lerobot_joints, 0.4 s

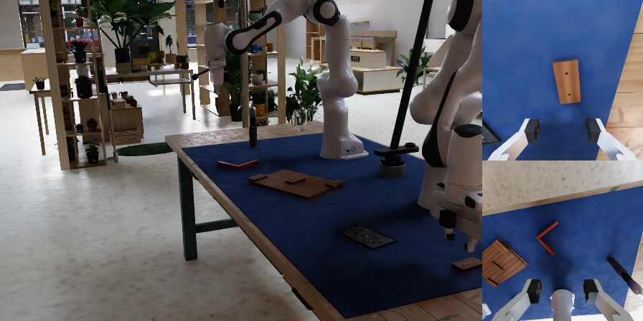R joints 0 -1 -10 120 0 61 0, 591 -454 330, 0 0 -100, -17 -99 0, 50. L joints -95 21 34 143 -31 22 -36, 316 741 72, 0 0 -100, 2 100 0, 55. Camera 1180 1678 610, -30 -92 -26, -95 32 -3
{"right_j1.pos": 0.0, "right_j2.pos": -1.3, "right_j3.pos": -10.0, "right_j4.pos": 120.4, "right_j5.pos": 0.0, "right_j6.pos": 61.0, "right_j7.pos": -0.3, "right_grip.pos": 63, "left_j1.pos": -95.5, "left_j2.pos": 20.5, "left_j3.pos": 34.3, "left_j4.pos": 143.2, "left_j5.pos": -30.6, "left_j6.pos": 22.4, "left_j7.pos": -35.9, "left_grip.pos": 69}

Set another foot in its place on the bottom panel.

{"right_j1.pos": 0.0, "right_j2.pos": -1.3, "right_j3.pos": -10.0, "right_j4.pos": 120.4, "right_j5.pos": -0.1, "right_j6.pos": 61.0, "right_j7.pos": -0.3, "right_grip.pos": 63, "left_j1.pos": -95.6, "left_j2.pos": 20.3, "left_j3.pos": 32.1, "left_j4.pos": 142.5, "left_j5.pos": -28.5, "left_j6.pos": 22.3, "left_j7.pos": -31.5, "left_grip.pos": 69}
